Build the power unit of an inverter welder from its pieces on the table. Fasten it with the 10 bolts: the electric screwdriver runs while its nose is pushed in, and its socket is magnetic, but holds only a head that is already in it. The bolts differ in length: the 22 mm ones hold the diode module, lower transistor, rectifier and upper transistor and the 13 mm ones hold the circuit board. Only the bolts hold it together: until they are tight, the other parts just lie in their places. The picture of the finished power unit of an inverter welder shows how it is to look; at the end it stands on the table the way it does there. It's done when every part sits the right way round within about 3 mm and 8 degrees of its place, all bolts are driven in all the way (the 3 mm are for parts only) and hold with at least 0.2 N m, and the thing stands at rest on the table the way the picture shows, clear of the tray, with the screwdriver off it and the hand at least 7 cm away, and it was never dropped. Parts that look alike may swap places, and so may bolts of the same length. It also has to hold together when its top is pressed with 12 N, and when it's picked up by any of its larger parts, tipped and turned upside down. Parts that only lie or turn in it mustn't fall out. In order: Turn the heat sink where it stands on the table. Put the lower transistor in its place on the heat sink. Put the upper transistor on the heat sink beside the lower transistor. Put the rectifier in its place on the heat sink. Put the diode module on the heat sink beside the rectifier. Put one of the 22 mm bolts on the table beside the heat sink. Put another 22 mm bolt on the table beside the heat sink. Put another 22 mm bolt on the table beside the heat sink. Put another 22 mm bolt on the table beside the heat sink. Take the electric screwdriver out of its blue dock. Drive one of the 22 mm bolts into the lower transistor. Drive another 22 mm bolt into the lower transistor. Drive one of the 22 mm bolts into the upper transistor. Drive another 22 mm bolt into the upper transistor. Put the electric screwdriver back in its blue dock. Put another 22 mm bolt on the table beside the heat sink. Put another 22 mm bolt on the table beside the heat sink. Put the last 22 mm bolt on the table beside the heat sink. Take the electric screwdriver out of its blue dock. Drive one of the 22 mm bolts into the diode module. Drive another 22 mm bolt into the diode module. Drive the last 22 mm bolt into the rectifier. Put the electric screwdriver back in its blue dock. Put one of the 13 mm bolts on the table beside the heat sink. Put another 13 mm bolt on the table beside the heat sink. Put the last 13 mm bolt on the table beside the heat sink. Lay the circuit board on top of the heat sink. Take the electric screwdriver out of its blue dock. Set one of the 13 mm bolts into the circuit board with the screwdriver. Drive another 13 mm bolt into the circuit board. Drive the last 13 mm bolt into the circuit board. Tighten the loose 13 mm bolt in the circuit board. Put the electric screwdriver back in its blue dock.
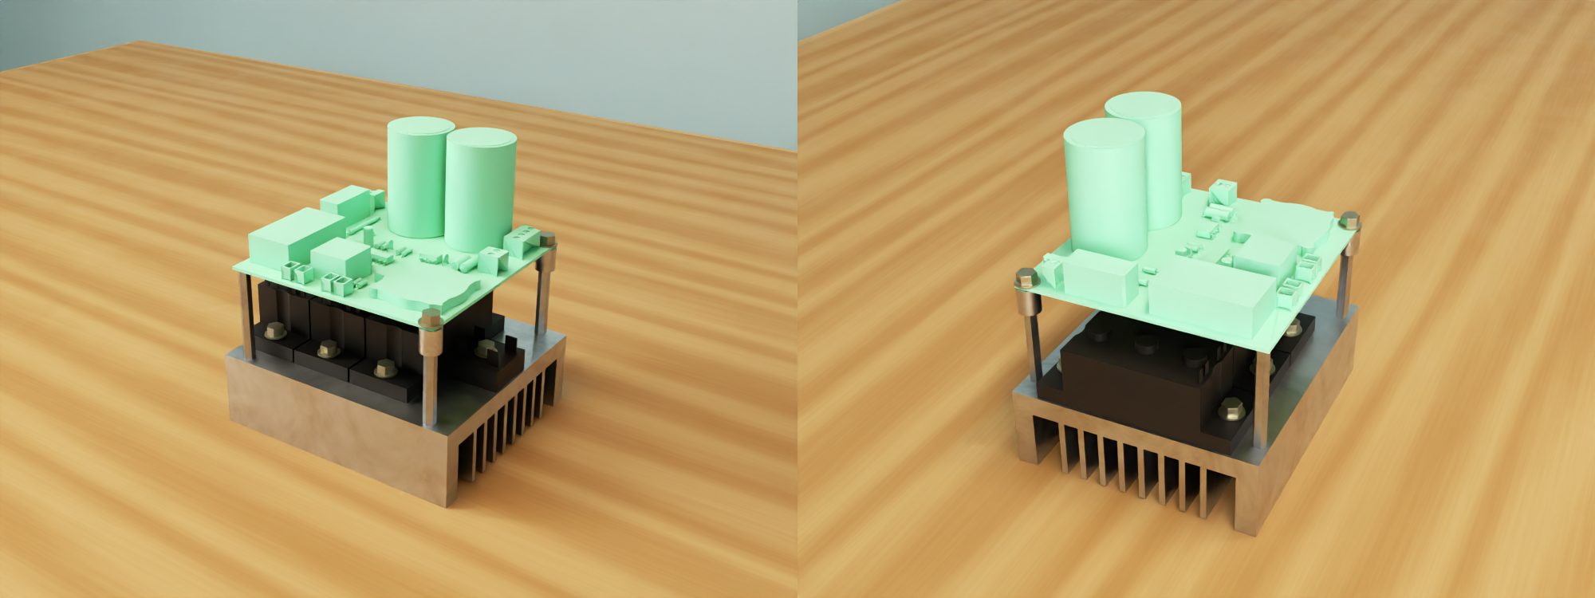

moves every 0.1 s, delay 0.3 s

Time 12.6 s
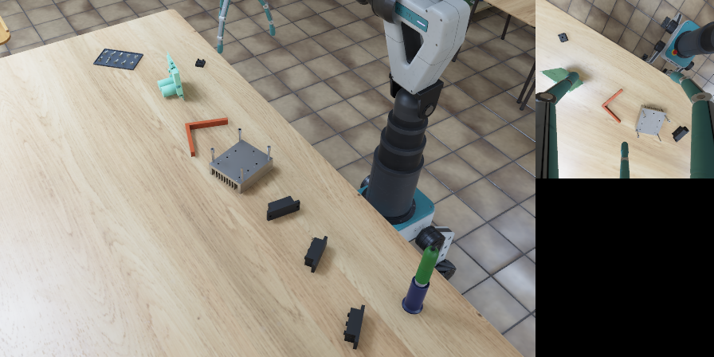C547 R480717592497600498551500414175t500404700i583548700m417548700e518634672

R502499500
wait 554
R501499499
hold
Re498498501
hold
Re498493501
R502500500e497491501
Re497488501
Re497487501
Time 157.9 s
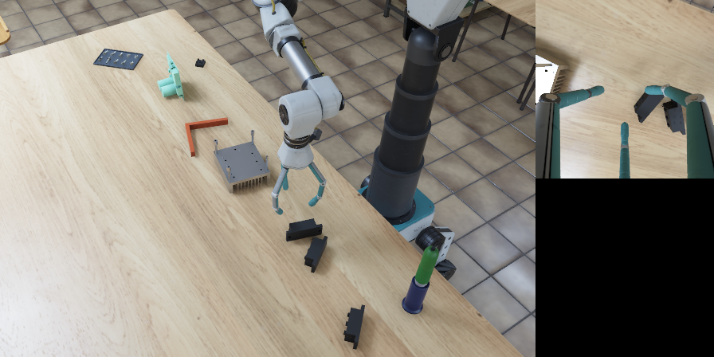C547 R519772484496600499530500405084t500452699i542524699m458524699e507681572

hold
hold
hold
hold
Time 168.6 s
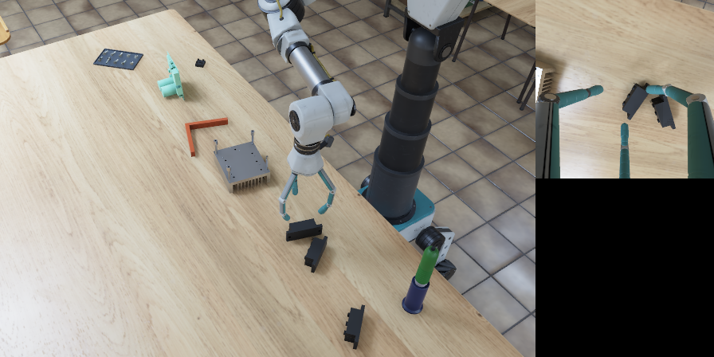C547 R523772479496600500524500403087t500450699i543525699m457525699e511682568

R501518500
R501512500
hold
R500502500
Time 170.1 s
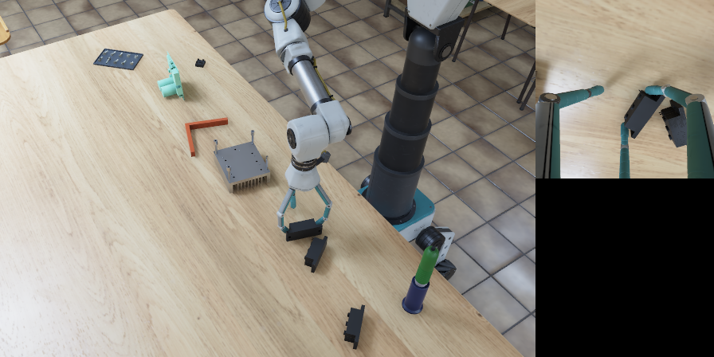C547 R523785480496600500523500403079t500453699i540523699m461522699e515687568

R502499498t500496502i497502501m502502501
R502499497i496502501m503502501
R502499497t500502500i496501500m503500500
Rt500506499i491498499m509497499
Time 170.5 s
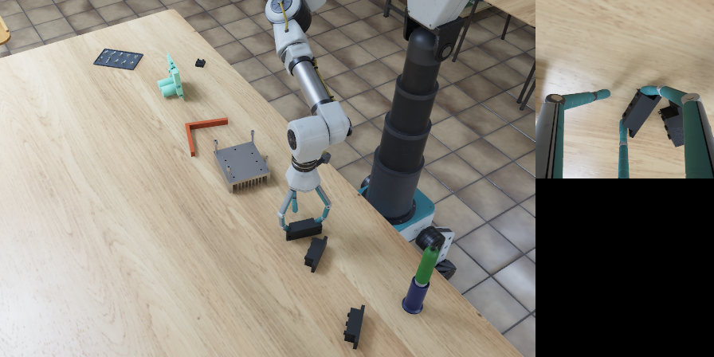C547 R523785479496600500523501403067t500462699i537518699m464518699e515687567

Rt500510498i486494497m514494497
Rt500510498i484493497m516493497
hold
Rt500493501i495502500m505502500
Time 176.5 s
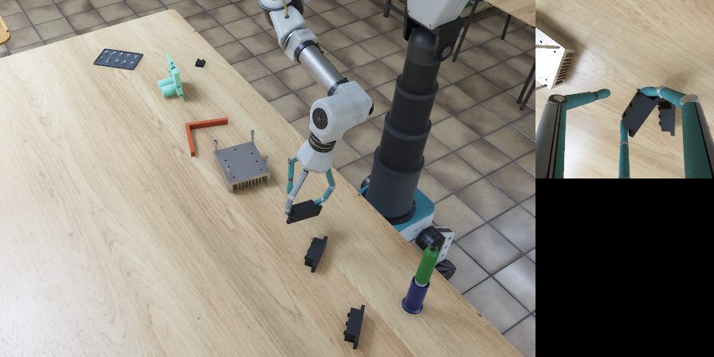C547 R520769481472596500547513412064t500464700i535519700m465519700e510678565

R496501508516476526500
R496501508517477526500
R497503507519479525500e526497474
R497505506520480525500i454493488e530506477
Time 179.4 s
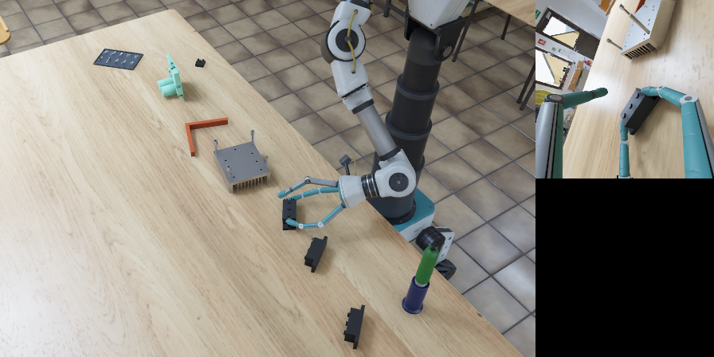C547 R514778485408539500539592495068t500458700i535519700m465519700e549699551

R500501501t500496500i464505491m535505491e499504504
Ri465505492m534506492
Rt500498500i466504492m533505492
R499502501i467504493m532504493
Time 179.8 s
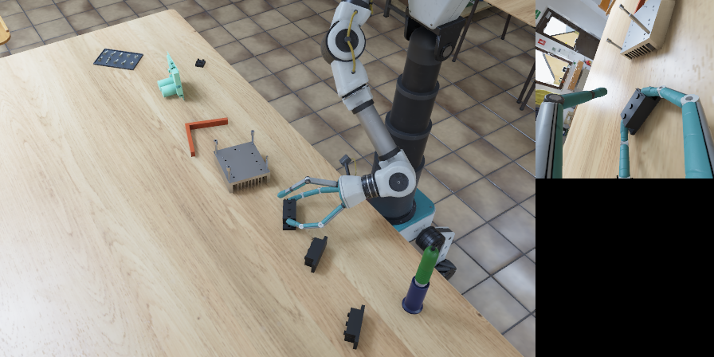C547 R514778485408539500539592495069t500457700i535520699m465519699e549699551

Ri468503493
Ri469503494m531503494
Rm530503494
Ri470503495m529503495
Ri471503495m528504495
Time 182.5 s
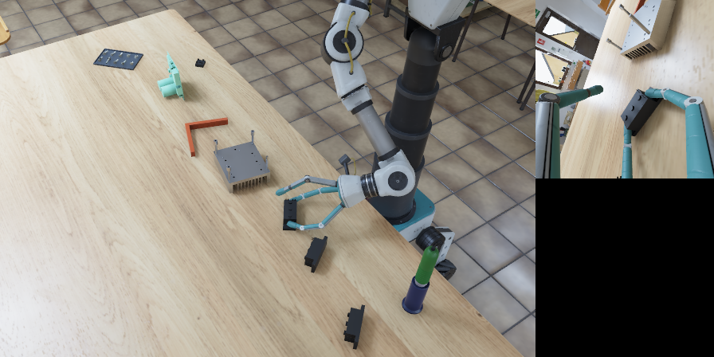C547 R514778485408540500539592495082t500450700i536528700m463528699e549701553

Ri501500500m499500500
Ri502500500m499499500
R501499500i503499499m498498500
Ri504498500m496497500
Ri505497500m496498500
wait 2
Rm499500500
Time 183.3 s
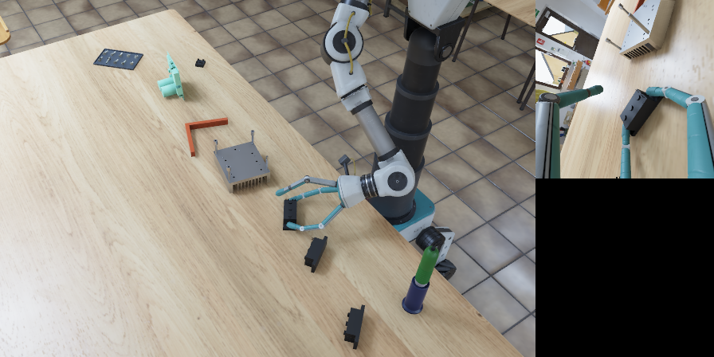C547 R514778485408540500540592495086t500450700i541527699m459526699e549701553

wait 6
R501496500e500502502
R501493500
R501488501499501499500e493503506
R501484500497502498500
R501481500492504496500
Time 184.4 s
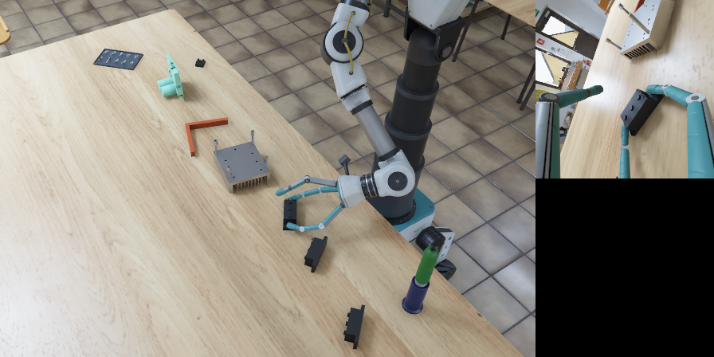C547 R514778485408540500540592495088t500450700i543525699m457525699e549701553

R501480500486507495500
R501483501480510492500
R501486501475514489500
R500489500472517487500
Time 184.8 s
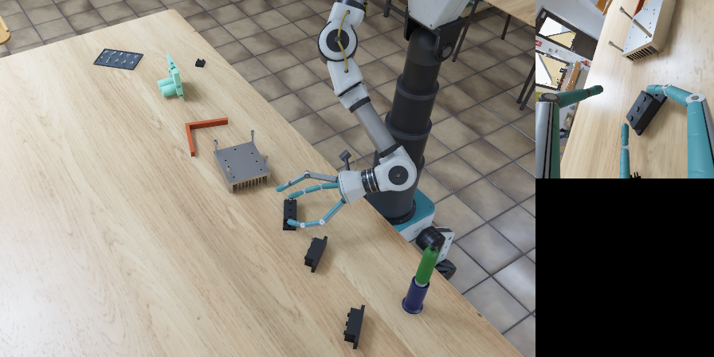C547 R514774485409542501542590491088t500450700i543525699m457525699e545701555

R500492500470520486500
R500493500470523485500
R501494500470524485500
R500494499471526485500i499503500e490506516
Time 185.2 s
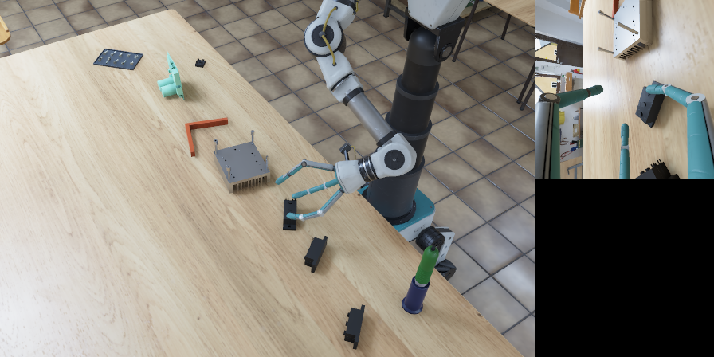C547 R514770486415553501548579462088t500450700i543525699m457525699e538701559

R500494499472527485500
R500494499474528485500
R500494500476529484500
R500494500477531484500i500499500
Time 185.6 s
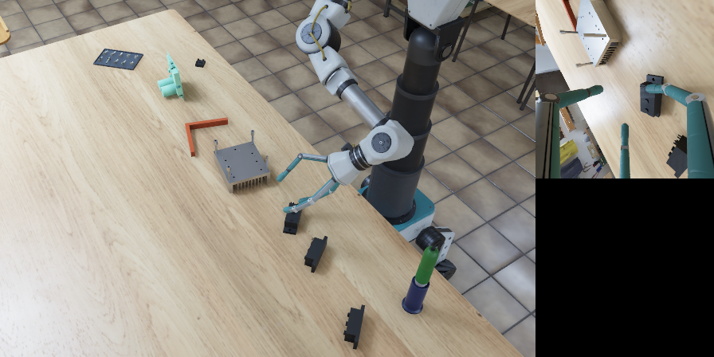C547 R515770486426567502544551426088t500450700i544524699m457525699e535704566

R500494501479532484500
R500495500480533485500
R499495500482533485500e508509507
R500495500484534485500
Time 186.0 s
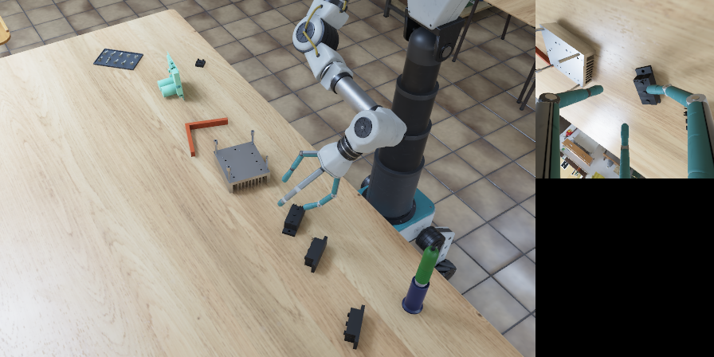C547 R516769486440580502521519404088t500450700i544526699m457525699e534707571

R499495500485535484500
R500496500487536484500
R499495500489536484500
R500495500491536484500
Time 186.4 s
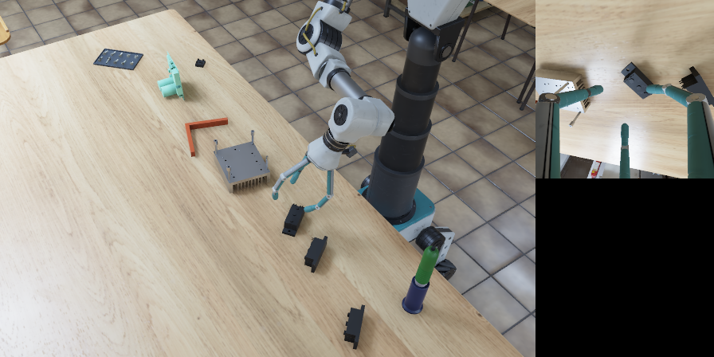C547 R518769487457590503484496401088t500450700i544525699m457525699e537711574

R500496500493537484500
R500496500494537484500
R499497500496538484500
R499497500498538484500e509496488
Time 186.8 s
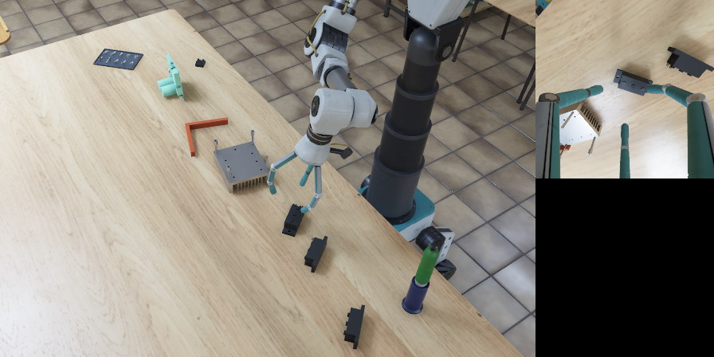C547 R519768487477597504444490418088t500450700i544525699m457525699e542713573

R499497500500538484500e497493491
R500497499502536484500e484490495
R499497500503535484500e476489499
R499497500504530486500e476489501
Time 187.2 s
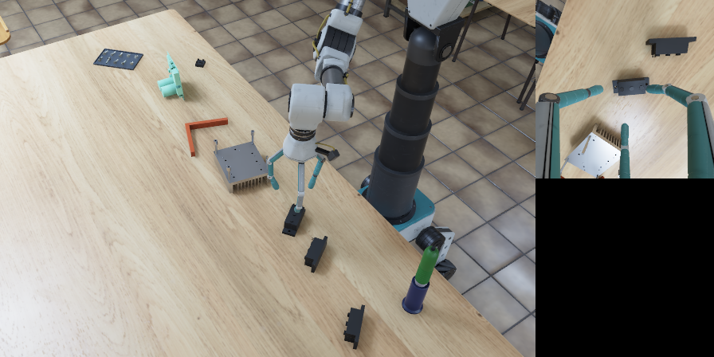C547 R521768486498600504413500450088t500450700i544525699m457525699e547714570

R500497501504526488500e480490501
R501497500503519491500e485492501
R501498500503512494500
R501499499501506497500e492496500
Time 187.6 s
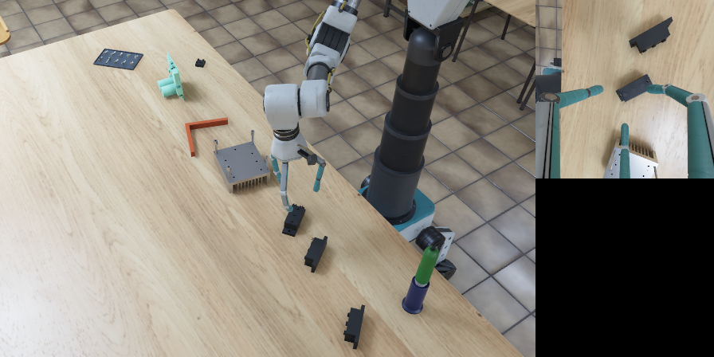C547 R522767486517598504402518489088t500450700i544525699m457525699e542710569

R501499499501503499500
R501499500500501500500
hold
hold
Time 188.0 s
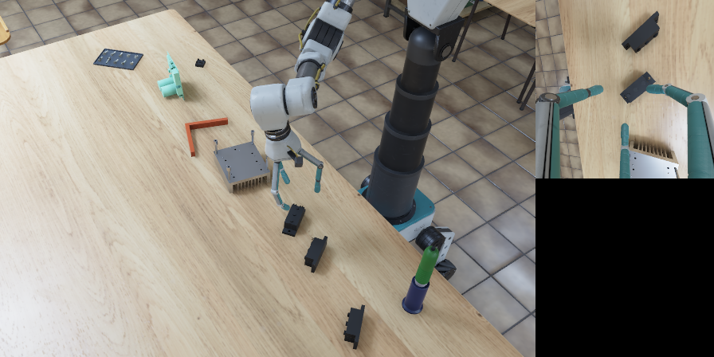C547 R522766486526596503404526507088t500450700i544525699m457525699e538708569

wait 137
R502499499500501500500
R503502497500503500500
R505505495500507500500
R508510491500512501500
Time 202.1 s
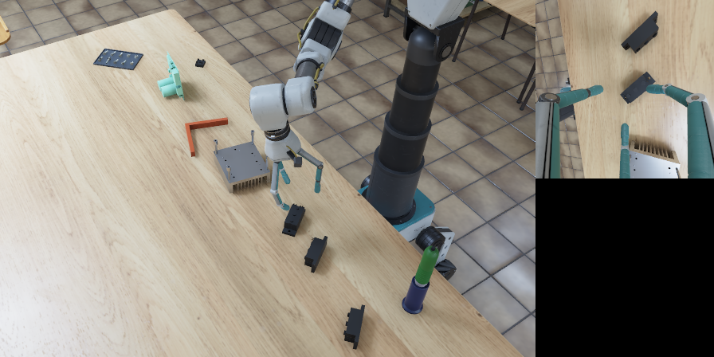C547 R522766486527596503404526508088t500450700i544525699m457525699e537708570

R510514488500516501500
R512517487500518501500
R511520488500517500500
R509522491500513500500
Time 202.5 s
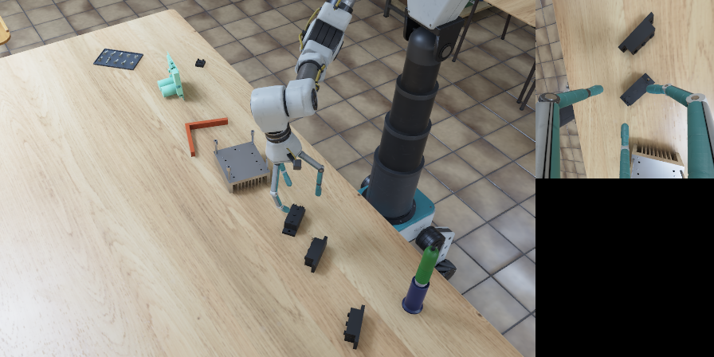C547 R523768484527596501405526514088t500450700i544525699m457525699e539709569

R507523494500509500500
R503521497
R502518499
R502512499
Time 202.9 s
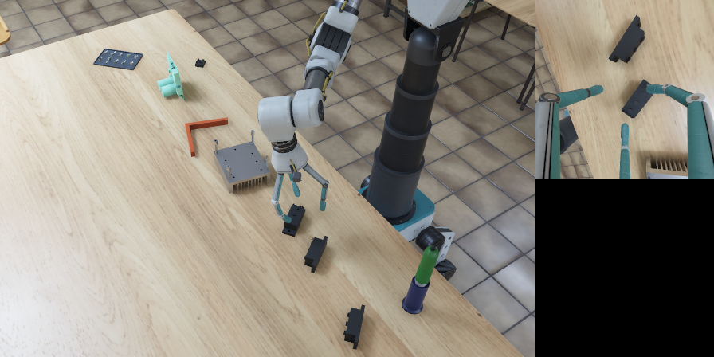C547 R526774479526596496409526532088t500450700i544525699m457525699e544711568

R502507500
hold
hold
R501500500
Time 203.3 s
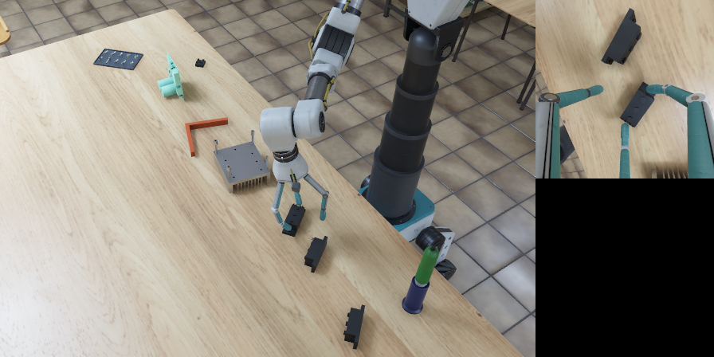C547 R527781478526596495410526536088t500450700i544525699m457525699e545712568

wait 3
Rt500501500i498499500m502499500
R500499500t500506500i492496500m507495500
Rt500510499i487493499m513492499
R499500501t500513498i485492498m515491498
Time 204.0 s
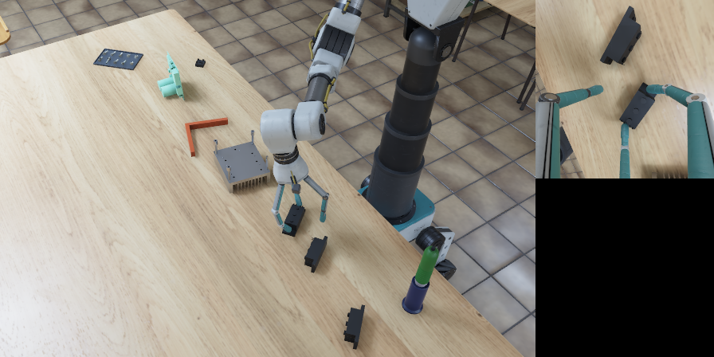C547 R527782478526596495410526536088t500450700i544525699m457525699e546712568

Rt500508499i490494499m511495499
Rt500497501i499501500m501502500
R500499501t500500501i496501500m504501500
R499499501t500499501m504502500
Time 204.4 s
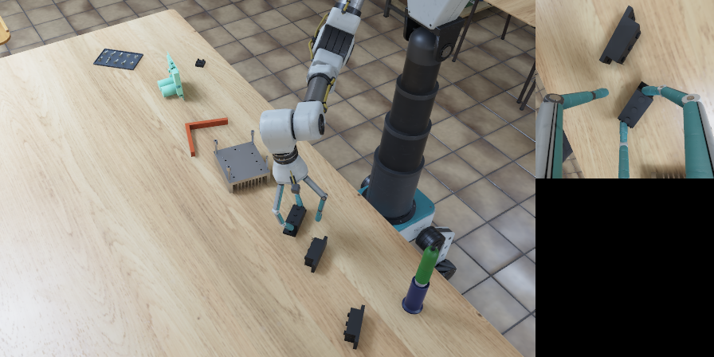C547 R526782478526596495410526536067t500463698i537519699m463518699e546712568

R499500501i498501500m502501500
Rt500503499i492498499m507498499
Rt500508498i487495498m513495498
Rt500510498i484493497m516493497
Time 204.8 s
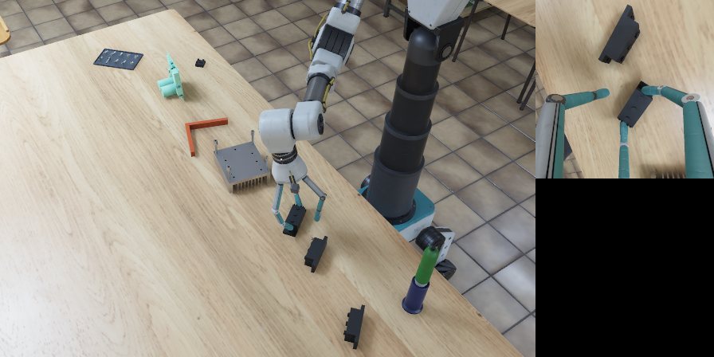C547 R526782479526596495410526536069t500462699i537519699m463519699e545712568

R501499500
hold
Rt500492502i495503501m505503501
Ri494503501m506503501
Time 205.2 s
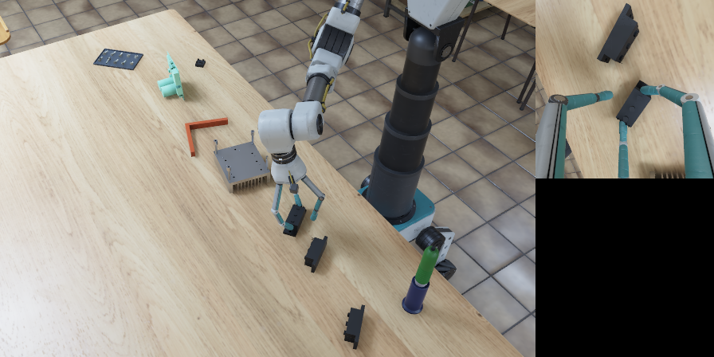C547 R526782479526596495410526536059t500471697i536516699m464516699e545712569

Ri492503501m507503501
Ri491502500m508502500
Ri490502499m509502499
Ri490502499m510502499
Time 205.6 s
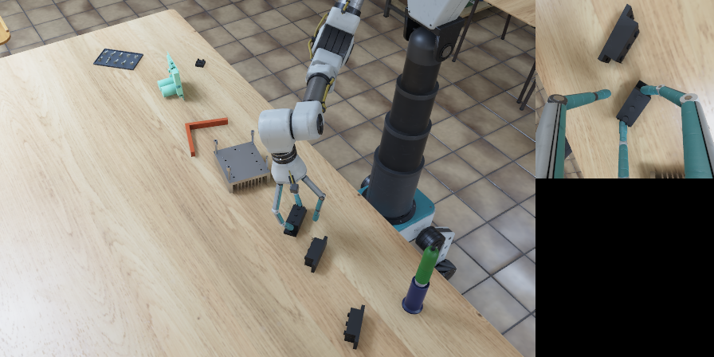C547 R526782479526596495410526536065t500464699i537518700m464518700e545712568

Ri489502499m511502499
Ri488501498m512501498
Ri487501498m513501498
Rm514501498
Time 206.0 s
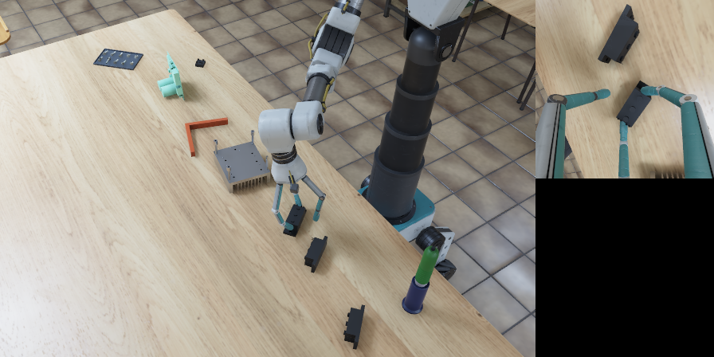C547 R526782479526596495410526536066t500464699i536519700m464519700e545712568

Ri486500498m515501498
Ri485500498
Ri484500497m516500498
Rm517500497
Ri483499497m518500497
Ri482499497m519500497
Ri481499497m519499497
Ri480499497m520499497
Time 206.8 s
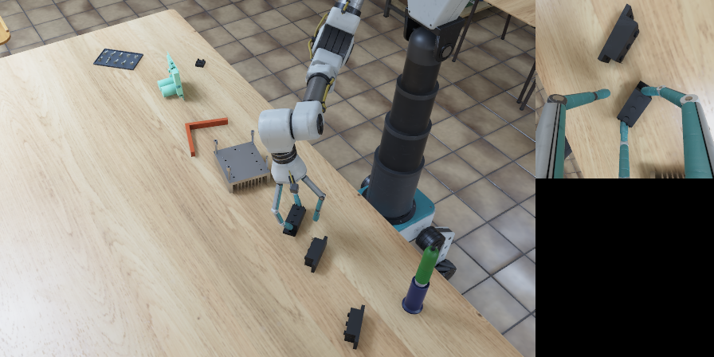C547 R526782479526596495410526536065t500464699i536519700m464519700e545712569

Rm521499497
Ri479498496
Ri478498496m522499496
Ri477498496m523499496
Rm524498496
Ri476498496
Ri475497496m525498496
Rm526498495
Ri474497495m527498495
Ri473497495
Rm528497495
Ri472496495m529497495
Ri471496494
Ri470496494m530497494
Rm531497494
Ri469496494
Rm532496493
Ri468495493m533496493
Ri467495493
Ri466495493m534496493
Rm535496493
Ri465495492m535496492
Rm536496492
Ri464495492
Ri463494492m537495491
Rm538495491
Ri462494491
Ri461494491m539495491
R501498500m540495490
R501496500i460494491
R501490499i460494490m541494490
R501483499i459493490
R499474501500502501500i458493489m542493489
R496467505500504501500
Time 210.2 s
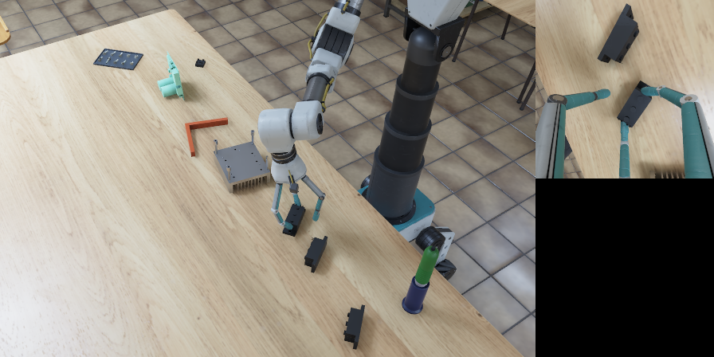C547 R526782479526596495410526536065t500464699i535519700m465520700e545712569

R491462512500507501500i457493489m543493489e493502509
R486460519500511501500
R479461525501515501500i456493488m544493488
R473463531501519501500i455492488m544492488
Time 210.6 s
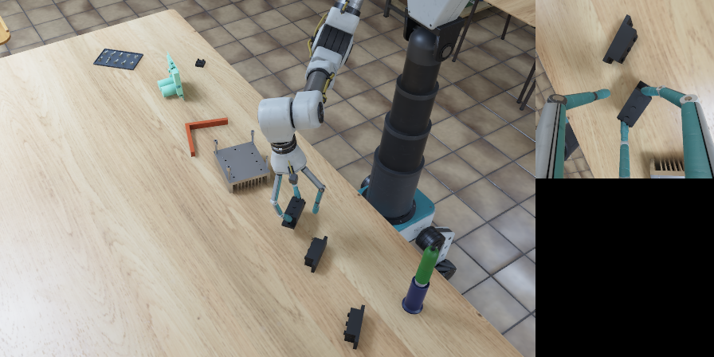C547 R525773480525597494411525538065t500464699i535519700m465519700e545712569

R468469535501522501500m545492488
R465475538501525500500
R463482541501526500500i455493487
R462487541500527500500e496509522
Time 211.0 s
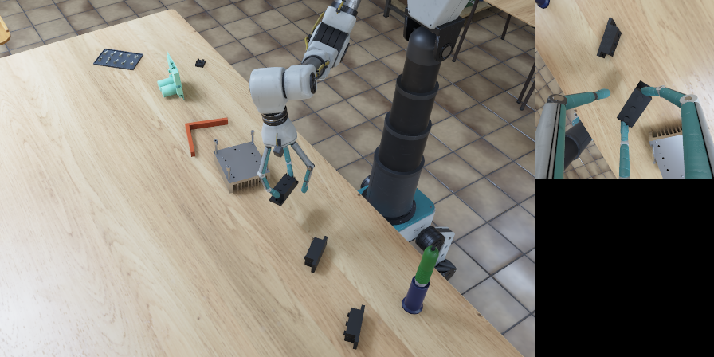C547 R517761488522597490419524554064t500464699i535519700m465519700e543714574

R462493542500527500500
R462497541500526500500
R467500537500523500500
R472501530500520500500i454494487
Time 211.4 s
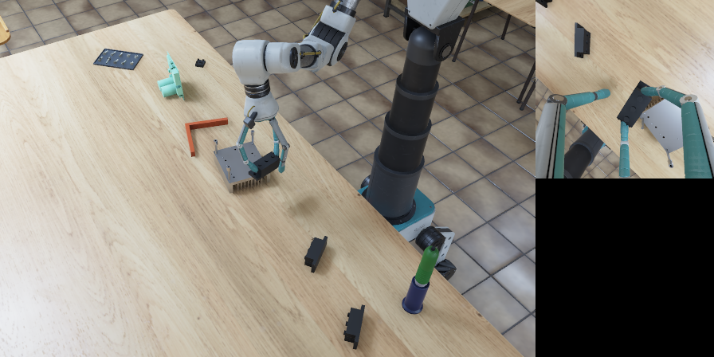C547 R504755501519597484439524575064t500464699i535519700m465519700e543718581

R481501521500514500500m545493487
R488501514500509500500
R494500508500505500500
hold
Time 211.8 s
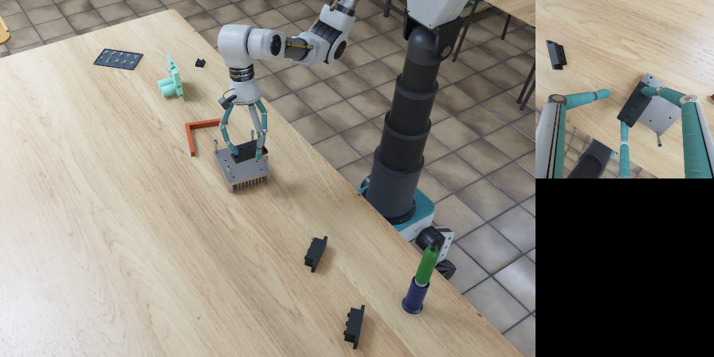C547 R492756512514597478461526588065t500464699i535519700m465519700e543720588

hold
hold
hold
hold
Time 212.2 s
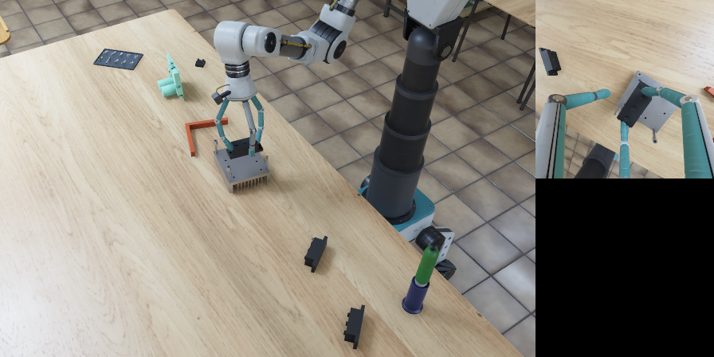C547 R489756515513597477467526591065t500464699i535520700m465519700e544721590

hold
Ri454494487m546494487
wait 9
Ri454494487
hold
hold
hold
hold
Ri453495487
hold
Rm546494487
Ri454494487
hold
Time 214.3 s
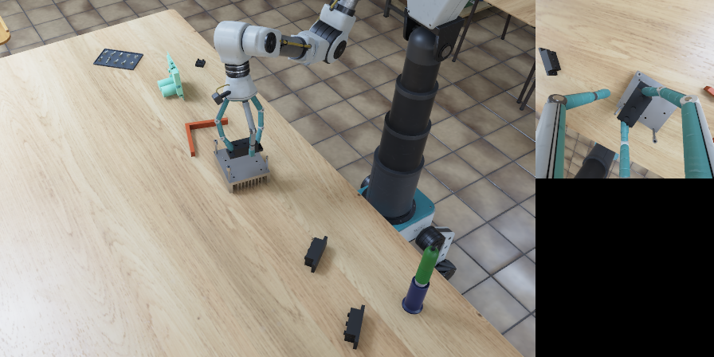C547 R489756515513597477467526591065t500464699i535520700m465520700e544721590

hold
Ri454493487m547495487
hold
hold
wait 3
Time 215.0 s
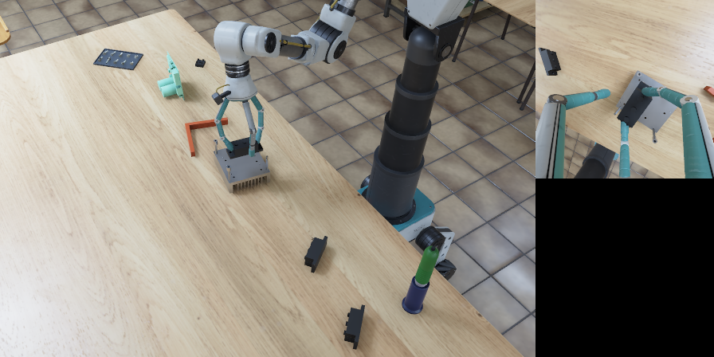C547 R489756515513597477467526591065t500464699i535520700m465520700e544721590

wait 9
R501501499i454493487
R501505500
R501512500
R501522501499499500500e501503510
R501528500
R502529498
R504524494i454492487m546494487
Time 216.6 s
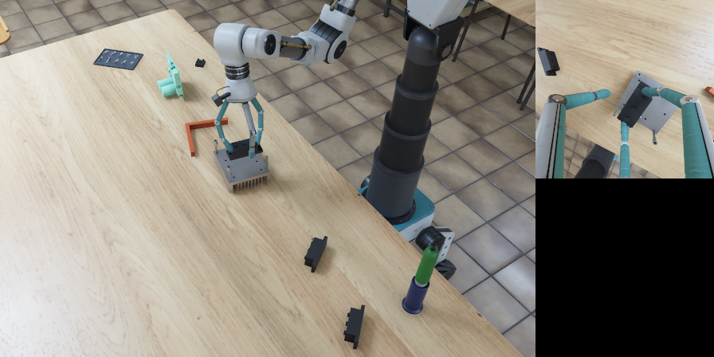C547 R489758515513597478467526591065t500464699i535520700m465520700e544721590

R505517491
R506509490
R505504491
R503501493
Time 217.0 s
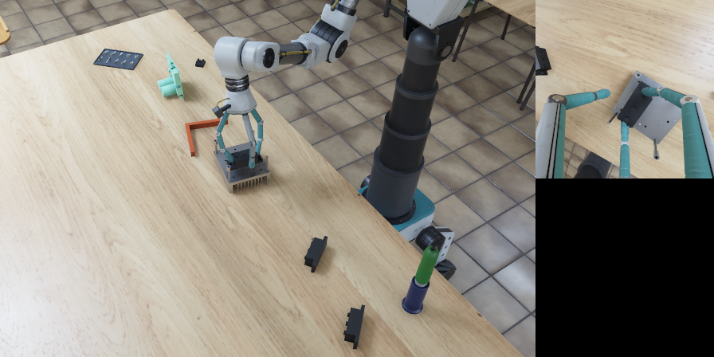C547 R489767514514596477466527590065t500464699i535520700m465520700e545723593

R502500496
hold
hold
hold
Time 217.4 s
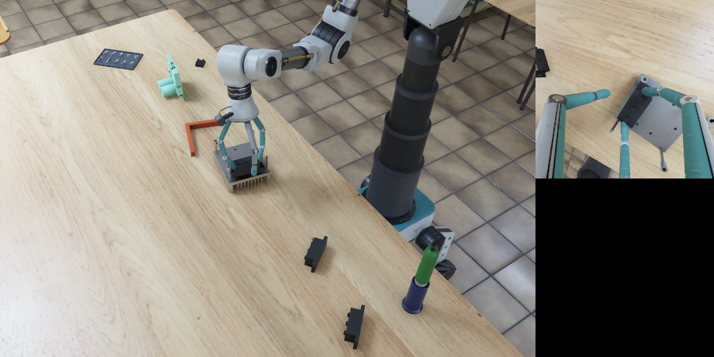C547 R491770511514596477466527590065t500464699i535520700m465520700e546723591

Ri455492487
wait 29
R502499499
R503499498
R503500497
R503500496
R502501497
